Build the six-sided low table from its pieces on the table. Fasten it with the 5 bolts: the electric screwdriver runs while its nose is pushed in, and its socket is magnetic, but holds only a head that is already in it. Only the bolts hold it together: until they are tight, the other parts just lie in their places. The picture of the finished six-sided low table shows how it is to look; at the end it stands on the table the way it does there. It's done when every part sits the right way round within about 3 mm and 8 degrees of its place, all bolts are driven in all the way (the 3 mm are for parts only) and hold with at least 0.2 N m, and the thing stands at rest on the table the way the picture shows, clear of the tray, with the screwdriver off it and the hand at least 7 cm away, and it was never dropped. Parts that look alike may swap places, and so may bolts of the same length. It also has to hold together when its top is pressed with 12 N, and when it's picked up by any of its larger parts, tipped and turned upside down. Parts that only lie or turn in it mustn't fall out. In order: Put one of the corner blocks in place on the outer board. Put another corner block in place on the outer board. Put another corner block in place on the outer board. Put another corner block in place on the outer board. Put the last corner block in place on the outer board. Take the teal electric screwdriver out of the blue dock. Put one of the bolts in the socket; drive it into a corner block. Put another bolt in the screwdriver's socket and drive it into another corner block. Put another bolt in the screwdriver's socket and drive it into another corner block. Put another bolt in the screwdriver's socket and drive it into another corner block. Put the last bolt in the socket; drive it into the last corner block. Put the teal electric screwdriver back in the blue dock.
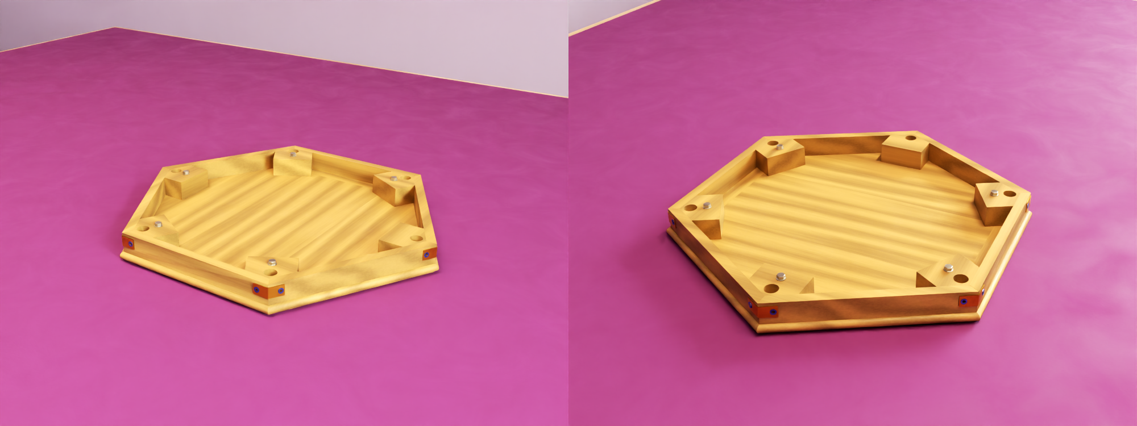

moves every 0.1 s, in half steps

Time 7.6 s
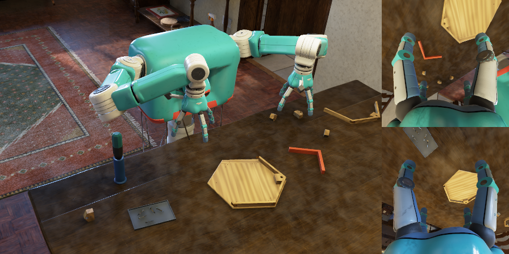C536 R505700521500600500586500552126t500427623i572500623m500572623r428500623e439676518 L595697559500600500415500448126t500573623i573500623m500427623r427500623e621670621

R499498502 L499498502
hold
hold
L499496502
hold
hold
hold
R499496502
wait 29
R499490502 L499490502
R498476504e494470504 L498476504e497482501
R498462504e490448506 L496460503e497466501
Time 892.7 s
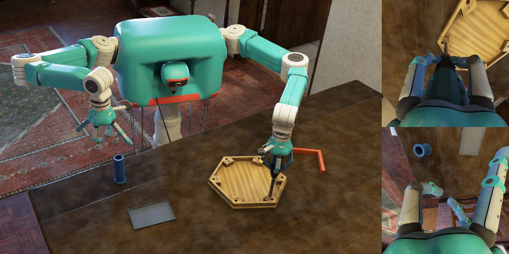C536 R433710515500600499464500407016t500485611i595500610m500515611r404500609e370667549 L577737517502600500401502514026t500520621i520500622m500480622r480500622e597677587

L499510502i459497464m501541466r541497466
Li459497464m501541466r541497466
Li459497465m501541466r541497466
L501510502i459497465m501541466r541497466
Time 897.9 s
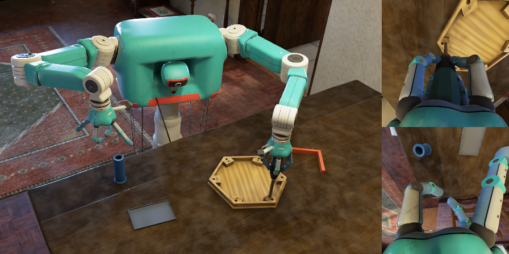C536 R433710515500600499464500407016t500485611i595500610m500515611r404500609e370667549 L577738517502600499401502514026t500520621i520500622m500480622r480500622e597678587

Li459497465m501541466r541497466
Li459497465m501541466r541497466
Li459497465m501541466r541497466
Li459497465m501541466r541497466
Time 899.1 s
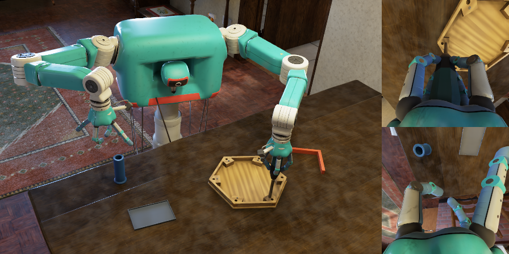C536 R433710515500600499464500407016t500485611i595500610m500515611r404500609e370666549 L577738517502600499401502514026t500520621i520500622m500480622r480500622e597680587

Li459497465m501541466r541497466
Li459497465m501541466r541497466
Li459497465m501541466r541497466
Li459497465m501541466r541497466
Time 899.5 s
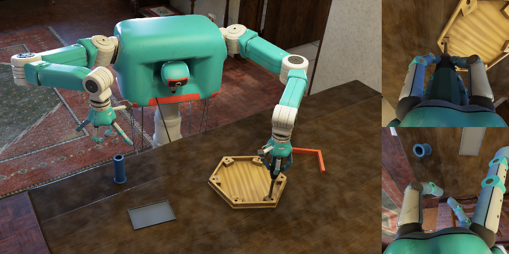C536 R433710515500600499464500407016t500485611i595500610m500515611r404500609e370666549 L577738517502600499401502514026t500520621i520500622m500480622r480500622e597680587

Li459497465m501541466r541497466
Li459497465m501541466r541497466
Li459497465m501541466r541497466
Li459497465m501541466r541497466
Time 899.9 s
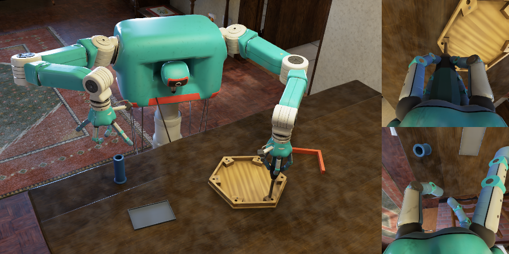C536 R433710515500600499464500407016t500485611i595500610m500515611r404500609e370666549 L577738517502600499401502514026t500520621i520500622m500480622r480500622e597680587

Li459497465m501541466r541497466
Li459497465m501541466r541497466
Li459497465m501541466r541497466
Li459497465m501541466r541497466
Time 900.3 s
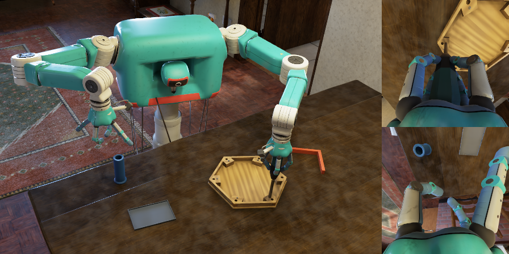C536 R433710515500600499464500407016t500485611i595500610m500515611r404500609e370666549 L577738517502600499401502514026t500520621i520500622m500480622r480500622e597680587

Li459497465m501541466r541497466
Li459497465m501541466r541497466
Li459497465m501541466r541497466
Li459497465m501541466r541497466
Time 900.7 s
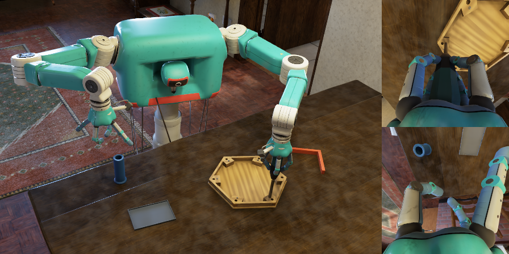C536 R433710515500600499464500407016t500485611i595500610m500515611r404500609e370666549 L577738517502600499401502514026t500520621i520500622m500480622r480500622e597680587

Li459497465m501541466r541497466
Li459497465m501541466r541497466
Li459497465m501541466r541497466
Li459497465m501541466r541497466
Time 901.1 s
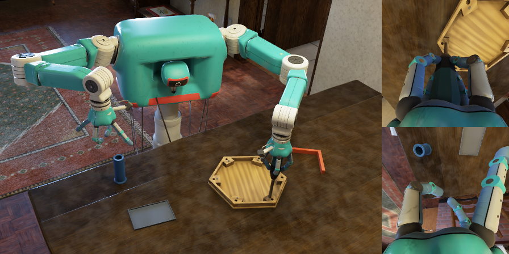C536 R433710515500600499464500407016t500485611i595500610m500515611r404500609e370666549 L577738517502600499401502514026t500520621i520500622m500480622r480500622e597680587

Li459497465m501541466r541497466
Li459497465m501541466r541497466
Li459497465m501541466r541497466
Li459497465m501541466r541497466
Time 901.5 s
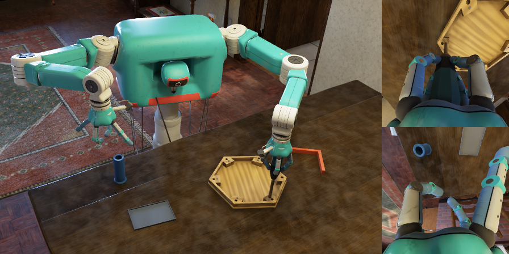C536 R433710515500600499464500407016t500485611i595500610m500515611r404500609e370666549 L577738517502600499401502514026t500520621i520500622m500480622r480500622e597680587

Li459497465m501541466r541497466
Li459497465m501541466r541497466
Li459497465m501541466r541497466
Li459497465m501541466r541497466
